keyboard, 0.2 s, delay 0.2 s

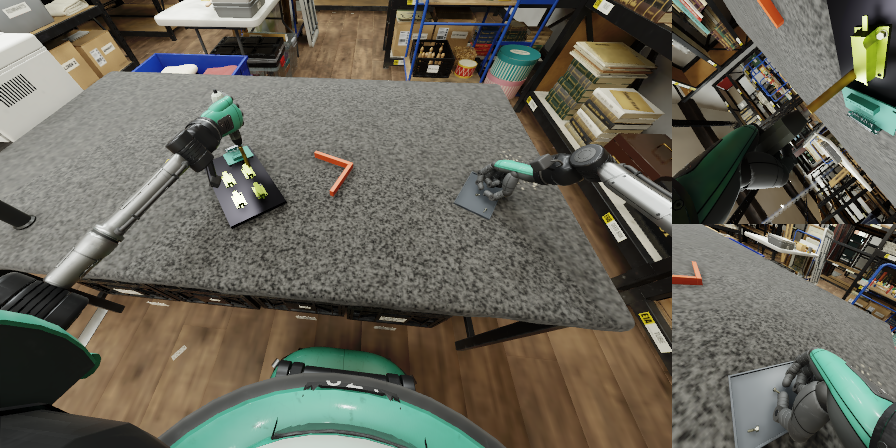R 398 497 430, -30 95 -7, -21 1 98, 1, tips 17 35 106, 18 59 108, 6 44 74, -10 40 66, -21 39 60. L -312 333 585, -56 7 82, -82 -11 -56, 0, tips 34 -64 103, 20 -40 66, 6 -39 66, -10 -35 61, -23 -33 58. Base. Camera 508, -1 83 55, 100 2 0

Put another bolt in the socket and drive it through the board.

R> f4 x1 L> f1
